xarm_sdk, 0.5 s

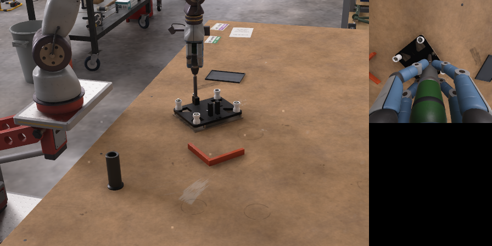R 706 246 190, 0 0 -100, -23 97 0, 5, tips 21 -11 145, 18 10 145, -18 4 145, -18 -7 146. Base. Camera 1272 -1524 928, -29 84 -46, 95 31 -4
arm.set_servo_cartesian([706.2, 246.2, 189.7, 179.9, 0.0, -166.6])
arm.set_gripper_position(32)
arm.move_thumb(21.0, -10.7, 144.6)
arm.move_index(18.4, 10.1, 145.4)
arm.move_middle(-18.4, 3.8, 145.3)
arm.move_ring(-18.4, -6.9, 145.5)
base.move(0.0, 0.0, 0.0)

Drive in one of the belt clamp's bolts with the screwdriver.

arm.set_servo_cartesian([706.2, 246.2, 185.7, 180.0, -0.3, -166.7])
arm.set_gripper_position(0)
arm.move_thumb(18.6, 10.8, 132.3)
arm.move_index(18.4, -23.4, 123.7)
arm.move_middle(-18.4, -27.5, 122.1)
arm.move_ring(-18.4, 25.5, 123.7)
